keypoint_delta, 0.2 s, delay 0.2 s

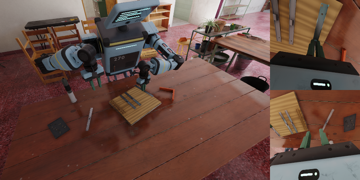R -238 479 584, 0 100 0, -77 0 -63, 30. L 50 681 788, 1 100 0, 70 -1 71, 7. Base. Camera 766, -2 66 75, 100 3 0

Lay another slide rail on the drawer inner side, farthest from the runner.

R500500500500500500500500500 L482500489495501493502500505 B500500500
